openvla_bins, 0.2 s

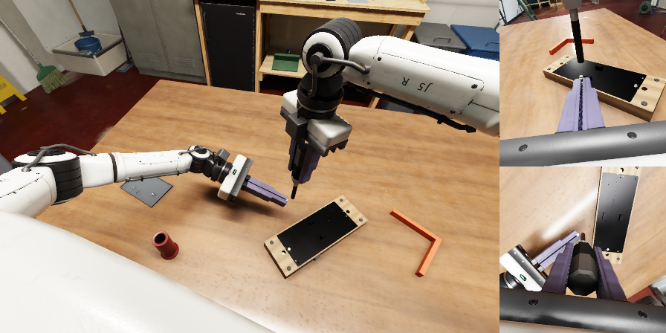R 110 10 491, 1 64 77, 46 68 -57, 30. L 89 93 608, 90 44 2, -33 72 -61, 2. Base. Head 23 50. Camera 610, 0 -64 -77

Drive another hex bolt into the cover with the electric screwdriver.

128 128 128 128 128 128 40 136 132 128 125 140 128 1 128 128 128 128 128
